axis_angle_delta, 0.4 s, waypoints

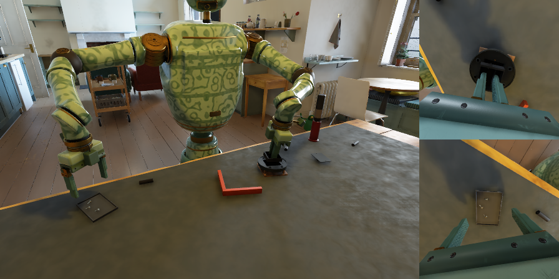R 384 -555 844, 0 0 -100, -63 78 0, 96. L 480 70 826, -15 -4 -99, 93 -35 -13, 14. Base. Camera 1074 -507 1252, -81 42 -41, 46 89 -1

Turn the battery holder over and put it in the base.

right rotation: 0.93 0.20 0.30 1.0
left position: 0.0 -0.1 -0.7; gripper: 0.0
base: 0.0 -0.1 0.0
